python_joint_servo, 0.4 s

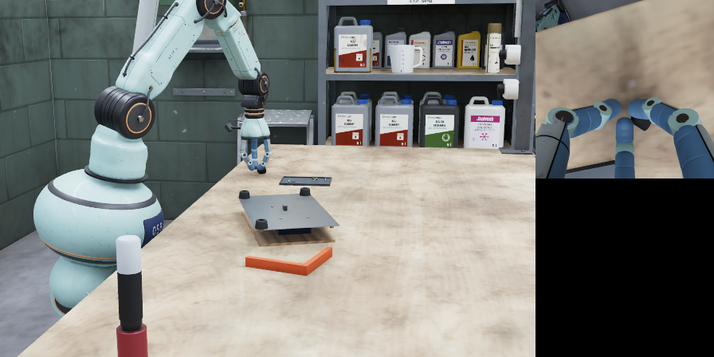R joints -58 27 110 -16 38 25, 223 400 790, 1 0 -100, 70 71 1, 10, tips 0 -13 147, 11 6 147, -11 7 147. Torso joints 155. Base. Camera 685 -1849 1244, -18 96 -21, 98 18 -1
arm.servo_j([-1.016, 0.471, 1.918, -0.273, 0.663, 0.436])
arm.gripper.move(0.010)
arm.move_thumb(0.000, -0.013, 0.147)
arm.move_index(0.011, 0.006, 0.147)
arm.move_middle(-0.011, 0.007, 0.147)
torso.move(0.155)
base.move(0.000, 0.000, 0.000)

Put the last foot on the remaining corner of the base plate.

arm.servo_j([-1.009, 0.496, 1.899, -0.275, 0.653, 0.432])
arm.move_index(0.011, 0.007, 0.147)
arm.move_middle(-0.012, 0.007, 0.147)
